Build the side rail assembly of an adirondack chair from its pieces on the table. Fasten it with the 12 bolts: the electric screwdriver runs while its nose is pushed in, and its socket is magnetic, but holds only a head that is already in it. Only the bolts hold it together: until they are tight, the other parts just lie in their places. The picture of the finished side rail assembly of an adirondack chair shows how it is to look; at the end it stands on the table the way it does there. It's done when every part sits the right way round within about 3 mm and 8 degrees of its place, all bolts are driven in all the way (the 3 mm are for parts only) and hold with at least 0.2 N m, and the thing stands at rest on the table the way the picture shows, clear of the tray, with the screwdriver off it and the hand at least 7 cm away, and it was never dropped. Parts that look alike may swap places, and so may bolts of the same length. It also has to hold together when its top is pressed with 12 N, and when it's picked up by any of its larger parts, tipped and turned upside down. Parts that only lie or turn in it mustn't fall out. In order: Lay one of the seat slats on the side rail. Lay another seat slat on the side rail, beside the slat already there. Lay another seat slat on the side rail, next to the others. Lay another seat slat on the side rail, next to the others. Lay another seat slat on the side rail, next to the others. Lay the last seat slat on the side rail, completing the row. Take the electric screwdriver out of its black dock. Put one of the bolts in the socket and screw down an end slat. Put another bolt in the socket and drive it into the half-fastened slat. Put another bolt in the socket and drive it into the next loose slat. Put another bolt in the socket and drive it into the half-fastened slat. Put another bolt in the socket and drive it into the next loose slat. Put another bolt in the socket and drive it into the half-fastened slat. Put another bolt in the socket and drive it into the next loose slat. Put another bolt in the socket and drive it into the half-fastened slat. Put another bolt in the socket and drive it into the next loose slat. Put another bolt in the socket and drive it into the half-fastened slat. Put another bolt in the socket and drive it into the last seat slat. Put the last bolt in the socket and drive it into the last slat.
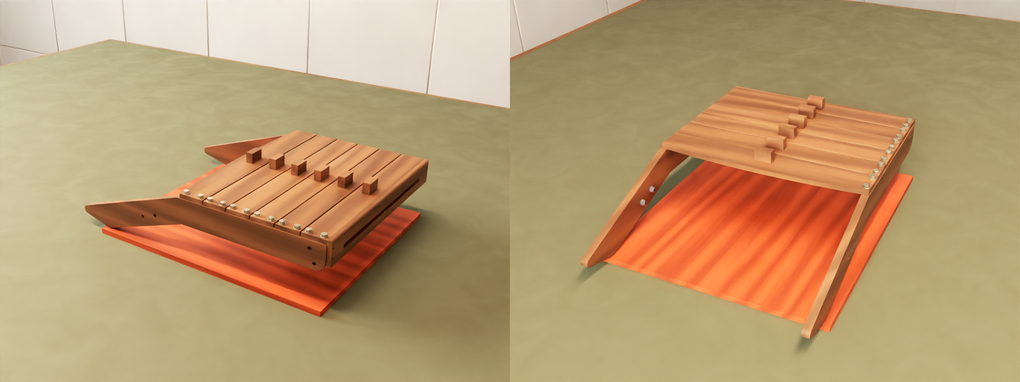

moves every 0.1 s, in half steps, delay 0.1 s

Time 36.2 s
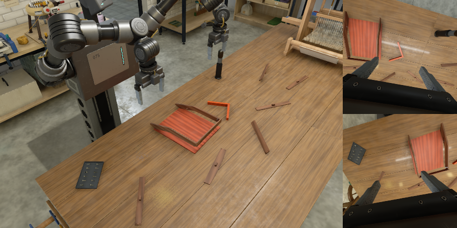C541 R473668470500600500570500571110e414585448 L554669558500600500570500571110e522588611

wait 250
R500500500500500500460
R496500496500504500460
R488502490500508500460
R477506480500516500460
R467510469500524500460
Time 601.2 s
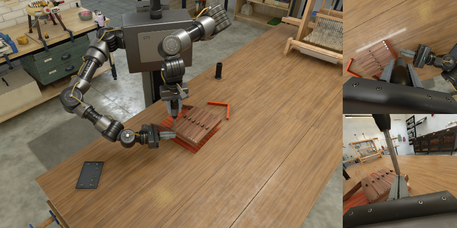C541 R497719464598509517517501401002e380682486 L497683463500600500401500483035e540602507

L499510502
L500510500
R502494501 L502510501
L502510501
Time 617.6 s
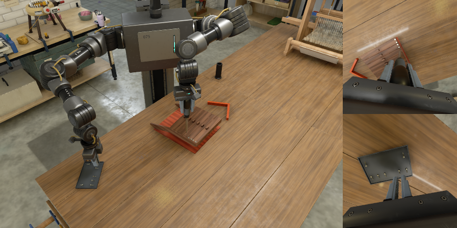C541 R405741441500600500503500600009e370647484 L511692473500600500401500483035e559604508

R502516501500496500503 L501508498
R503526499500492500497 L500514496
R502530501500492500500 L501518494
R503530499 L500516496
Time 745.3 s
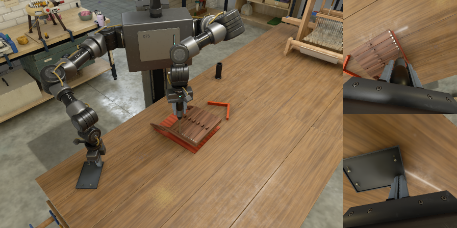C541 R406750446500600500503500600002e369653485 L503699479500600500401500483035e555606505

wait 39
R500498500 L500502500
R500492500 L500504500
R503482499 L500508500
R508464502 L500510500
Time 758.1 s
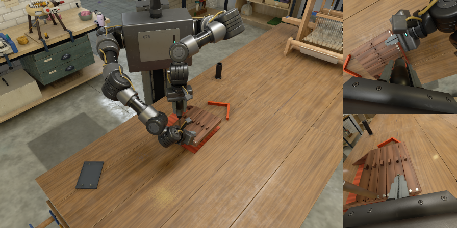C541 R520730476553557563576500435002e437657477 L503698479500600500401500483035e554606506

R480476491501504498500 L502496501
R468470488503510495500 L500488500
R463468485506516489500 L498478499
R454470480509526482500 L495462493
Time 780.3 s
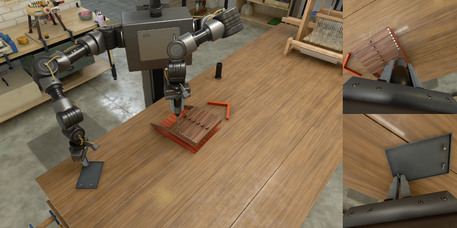C541 R390749446501600500497500400007e361645489 L501696481500600500401500483035e553604506

R499508502 L502506501
L500504500
R500502500 L500502500
L500502500
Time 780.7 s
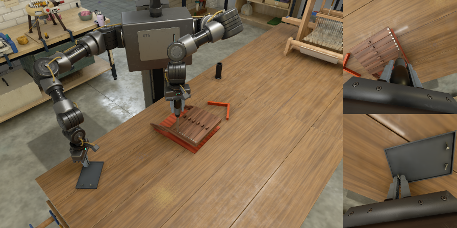C541 R390750447501600500497500400007e361646489 L501698481500600500401500483035e553605505

hold
hold
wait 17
R500500500500500500497 L500500500
L500496500
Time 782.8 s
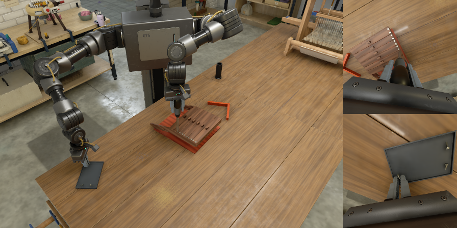C541 R390750447501600500497500400007e361646489 L501698481500600500401500483035e553605505

L500494500
hold
R502500501500500500497
L500500500
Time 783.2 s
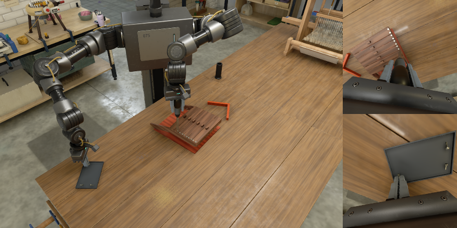C541 R390750447501600500497500400002e361646489 L501697481500600500401500483035e553605505

L500502500
R500500500 L500504500
hold
hold
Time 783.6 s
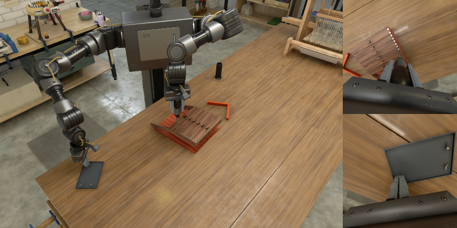C541 R390750447501600500497500400002e361646489 L501698481500600500401500483035e553605505

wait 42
L500500500
L499502502
L499504502
L499504502
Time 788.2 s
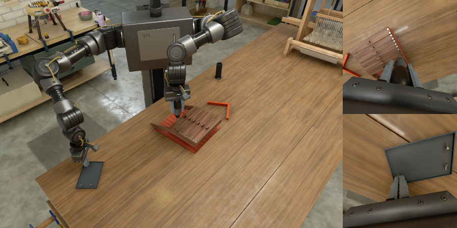C541 R390750447501600500497500400002e361646489 L500698481500600500401500483035e553606505

hold
L500504500
hold
hold
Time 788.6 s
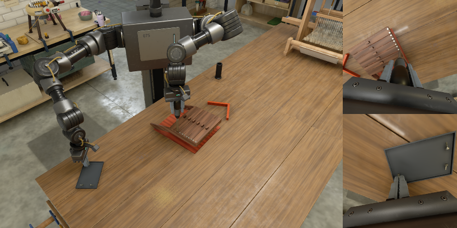C541 R390750447501600500497500400002e361646489 L500699481500600500401500483035e553606505

L499500502
hold
hold
hold
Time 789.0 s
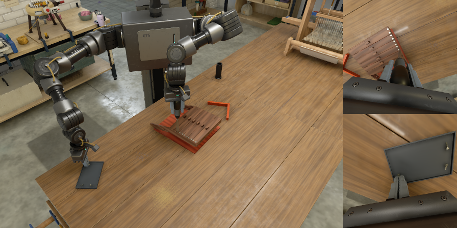C541 R390750447501600500497500400002e361646489 L500699481501600500401501483035e552606505

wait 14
R500498500 L500502500
R500492500 L500504500
R504482500 L500508500
R508466502 L500510500
R516448504 L500510500
R526430507
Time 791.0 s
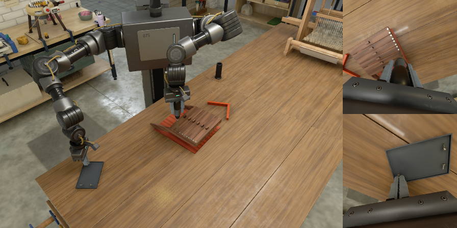C541 R390747447501600500497500400002e361644489 L500700481501600500401501483035e552607505

R541424508504496497500 L500508500
R560428511507492495500 L500508500
R579444513512486490500 L500510500
R598462516514482487500
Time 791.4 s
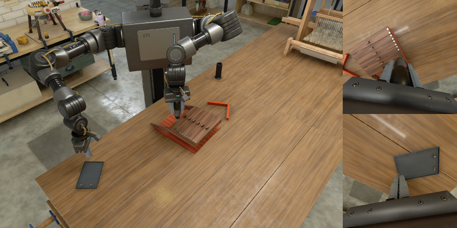C541 R396735448502600501498501400002e361637489 L500700481501600500401501483035e552607504

R608478519518478483500e553488472
R616486521518476480500
R620488521518476478500 L500508500
R621488524517476477500
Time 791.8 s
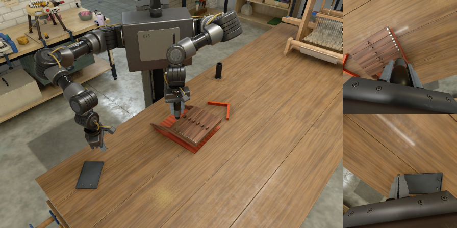C541 R417728452511599513513511401002e371634484 L500701481501600500401501483035e552607505

R619490523517476477500
R619490523516476474500 L500508500
R618488522516476474500
R617490523514478474500
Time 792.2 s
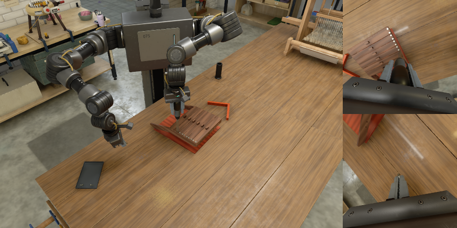C541 R440726456523594526531518407002e383636479 L500701481501600500401501483035e552608504

R619488523514478474500 L500508500
R619488523512478473500 L500510500
R618488520512478473500
R618488522511478472500
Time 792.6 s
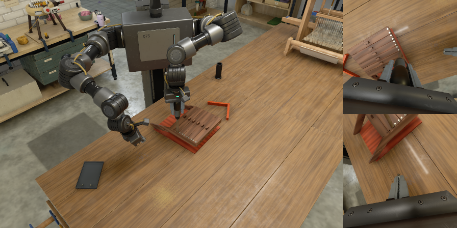C541 R463724461533586539548520414002e396640475 L500701481501600500401501483035e552608504

R616488521511480470500
R614486520510482469500
R616486521510482469500 L500508500
R616486521510482469500
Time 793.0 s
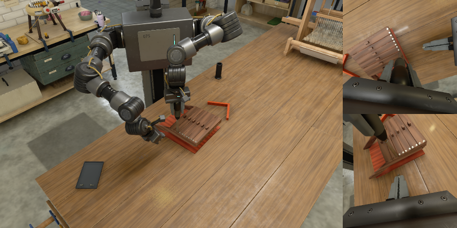C541 R482721465541577549561516423002e411645474 L501701481501600500401501483035e552608504

R613490522509484471500 L502508501
R608496523508486472500
R594506527506490476500
R578520528503492481500 L500508500
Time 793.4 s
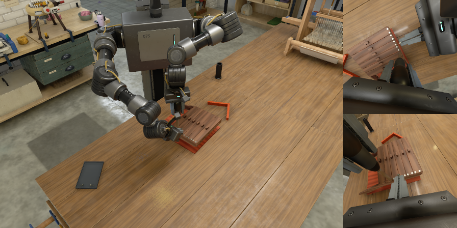C541 R504719469549565558572507431002e428650475 L501701481500600500401500483035e553608504

R557530526502496488500
R536538521
R519540515
R508534506
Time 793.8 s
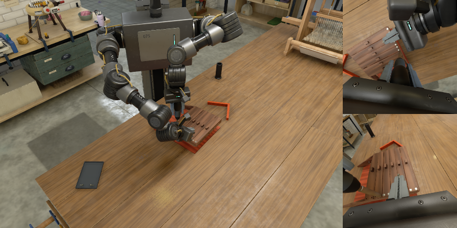C541 R519724475553557563576501435002e437657477 L501701481500600500401500483035e553608504

R504526502
R502518501
R502514501
hold
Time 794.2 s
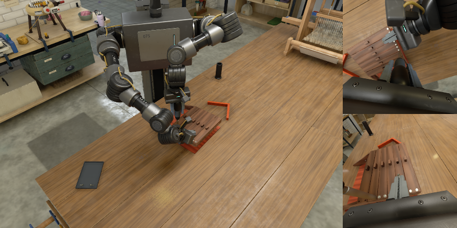C541 R520729475553557562576500435002e439660478 L501701481500600500402500483035e553608504

R500504500 L500504500
R498502499 L500502500
L500498500
L500498500
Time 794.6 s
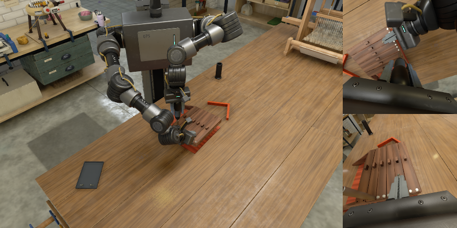C541 R520730476553557562576500435002e439661479 L501701481500600500401500483035e553608504

L500498500
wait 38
L500498500
L500496500
L500492500
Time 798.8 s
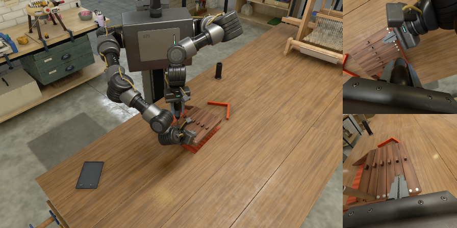C541 R520730476553557563576500435002e439661479 L501701481500600500401500483035e553608505

L500488500
L500484500
L500484500
R500498500 L500488500
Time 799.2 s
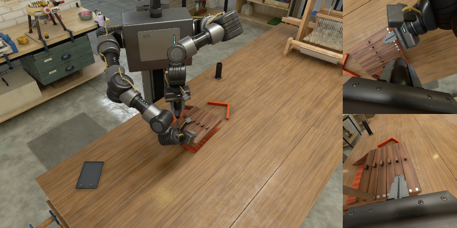C541 R520730475553557563576501435002e439661479 L501700481500600500401500483035e553607505

R497494501
R492486498501500498500
R482478495
R473474490503506495500 L500492500
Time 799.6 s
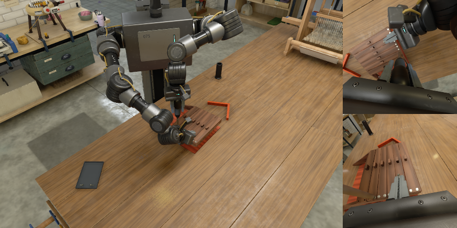C541 R520730475553557562576501435002e438660478 L501698481500600500401500483035e553606505

R465470486505514491500 L498482499
R458472482508524486500 L498466495
R452474479510532481500 L496452491
R451478476514540474500 L494440481e488462518
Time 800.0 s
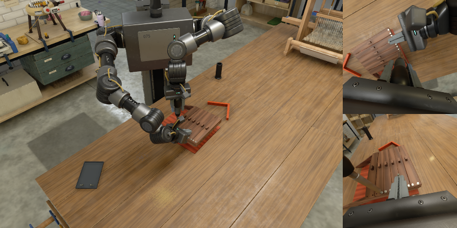C541 R514724473561553559571498429002e425661475 L501695480500600500401500483035e553604506

R454484476517548468500 L493436471
R457488475519552465500 L491442461
R459490476520550463500 L489454456
R463492476519544465500 L489470453
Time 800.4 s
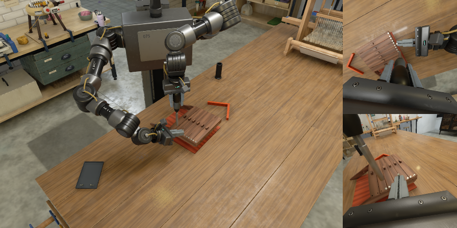C541 R505721468584534542546496411002e397676480 L500684475500600500401500483035e550598509

R470494480516538470500 L491486457
R478494486512528477500 L495498468
R484496492508520484500 L496502478
R491498495505510491500 L498502487
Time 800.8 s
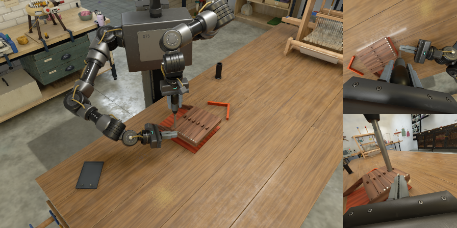C541 R499719464597513521522499402002e382691491 L498680467500600500401500483035e543597509

hold
R500500500501502498500
hold
hold
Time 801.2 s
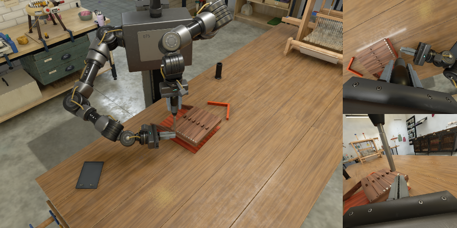C541 R497719464598508517517500401002e380694493 L497681465500600500401500483035e541598509

hold
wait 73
L500498500
L499504493
L500508487
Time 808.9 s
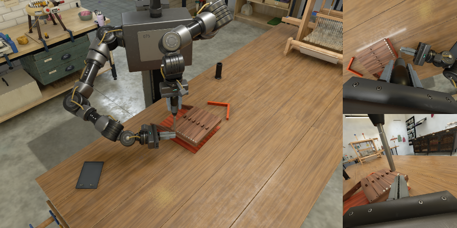C541 R497719464598508516516500401002e380694494 L497681465500600500401500483035e541598509

L500510487
L500510491
L501508498
L500506500
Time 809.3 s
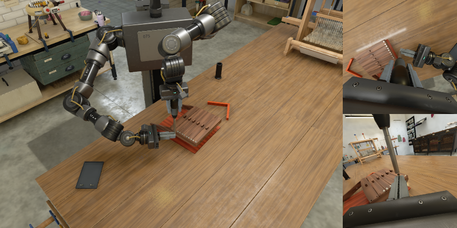C541 R497719463598508516516500401002e380694494 L497683463500600500401500483035e540600508

L499506502
L500508500
R500496500 L500510500
L500510500
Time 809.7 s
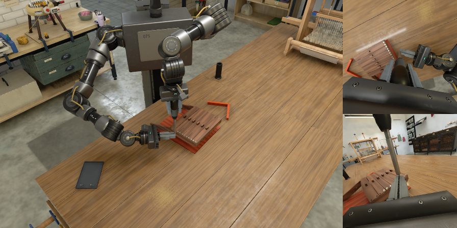C541 R497720464598509516516500401002e380694494 L497684463500600500401500483035e540601507

L501510503
hold
L502508501
L502508501
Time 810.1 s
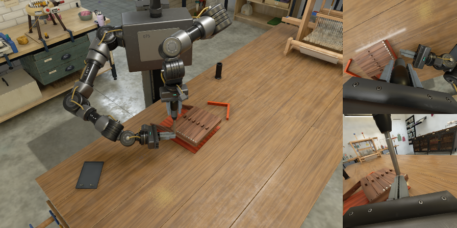C541 R497720464598509516516500401002e380694494 L497685463500600500401500483035e541601507

hold
hold
hold
L502506501
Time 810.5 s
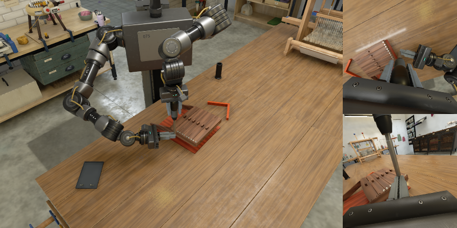C541 R497720463598509516516500401002e380694494 L497685463500600500401500483035e541601507

hold
hold
L499500502
L499496502
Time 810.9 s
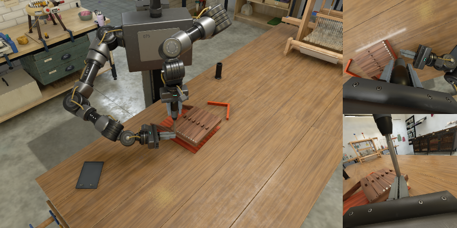C541 R497719463598509516516500401002e380694494 L497686463500600500401500483035e541601507

L499494502
hold
hold
hold
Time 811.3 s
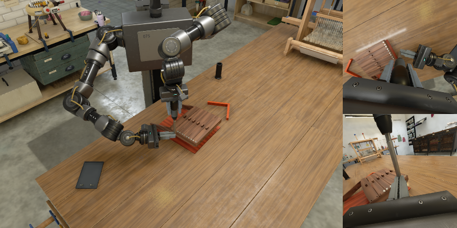C541 R497719463598508516516500401002e380694494 L497685463500600500401500483035e540601507

hold
hold
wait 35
R500500500500500500514
R500500500500500500508
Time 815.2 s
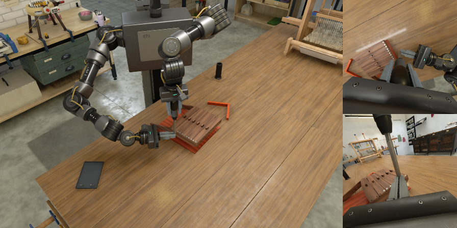C541 R497719464598508516516500401002e380694494 L497685463500600500401500483035e540601507

hold
hold
hold
hold
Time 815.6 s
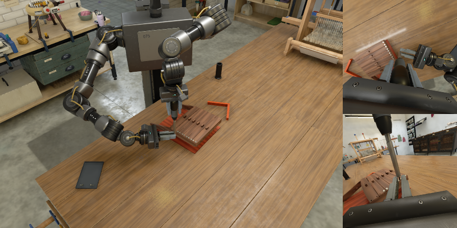C541 R497719463598508516516500401009e380694494 L497685463500600500401500483035e540601507

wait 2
R497498501
R493498501
R483498498
R472498494499500502500
R456498488501500507503 L502498505
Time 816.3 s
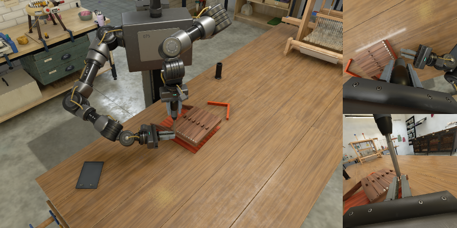C541 R497719463598508516516500401009e379694494 L497685463500600500401500483035e540601507

R441500482500500513503 L501500514
R425504476499500522497 L501506528
R415506468497500530500 L500512543
R403510462498500538500 L499516556e532496503
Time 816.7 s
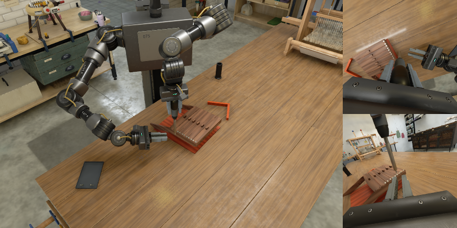C541 R486719460597516516516501401012e372688494 L497686465500600500401500483035e542601507

R398512457498502542500 L501518566
R391514453498502546500 L502518569
R389514452498502551500 L502516564
R388514452498502551500 L501512548
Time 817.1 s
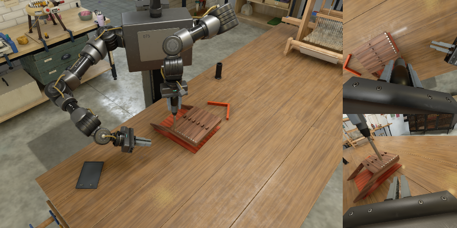C541 R466721452590541515514504401007e365674492 L497689477500600500401500483035e549601507

R389514452498502551500 L503508533
R387512449496504550500 L500504521
R387510449496504550500
R389508450496504550500
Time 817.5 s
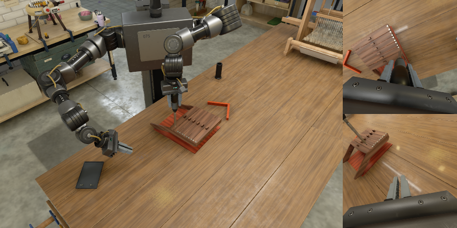C541 R445724443572568512510507401007e364659488 L498692484500600500401500483035e552601507

R388508447496504550500
R388510447496504550500
R387510449494506549500
R389510450493506551500
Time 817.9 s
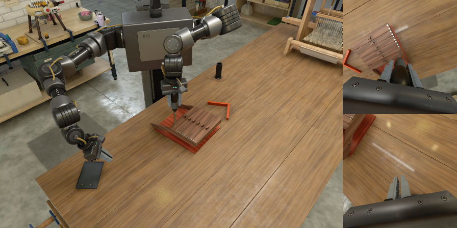C541 R426725434551585509505507400007e369648484 L497692485500600500401500483035e551602507

R389508450493506548500
R394512453493504546500
R408522460495504540500
R427532468496504534500
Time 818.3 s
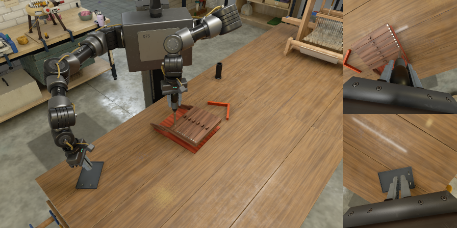C541 R404727424523597503500504400007e378642480 L497692485500600500401500483035e551602507

R444544477496504525500
R466546484496502516500
R483548493497500510500
R496540495
